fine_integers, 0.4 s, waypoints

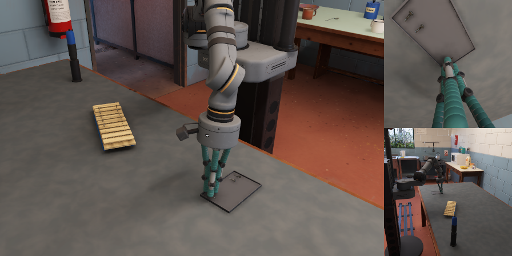R 533 353 27, 13 2 -99, -17 99 0, 11. Base. Camera 1083 824 612, -62 -61 -49, -71 71 1
53328,35314,2725,-2511,30040,158,1066,0,0,0

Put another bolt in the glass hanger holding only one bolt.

53165,35364,2077,-2514,30102,166,1017,0,-2,0
